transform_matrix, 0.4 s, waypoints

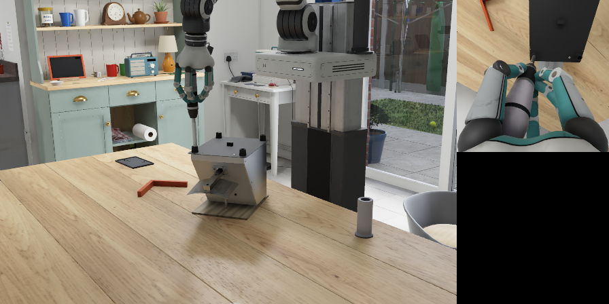R 581 174 347, -1 -13 -99, 31 94 -13, 17, tips 0 -31 149, 15 -3 145, 5 6 140, -5 9 142, -17 3 145. Base. Camera 1339 1481 571, -54 -81 -24, -83 56 -2
matrix: -0.951 0.309 -0.013 0.581 0.308 0.943 -0.129 0.174 -0.028 -0.126 -0.992 0.347; gripper: 0.017; thumb: 0.000 -0.031 0.149; index: 0.015 -0.003 0.145; middle: 0.005 0.006 0.140; ring: -0.005 0.009 0.142; little: -0.017 0.003 0.145
base: 0.000 0.000 0.000

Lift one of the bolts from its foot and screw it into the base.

matrix: -0.951 0.310 -0.015 0.579 0.309 0.944 -0.118 0.173 -0.023 -0.117 -0.993 0.347; gripper: 0.003; thumb: -0.001 0.003 0.131; index: 0.003 -0.004 0.139; middle: -0.005 -0.001 0.133; ring: 0.004 -0.006 0.130; little: 0.008 -0.017 0.133
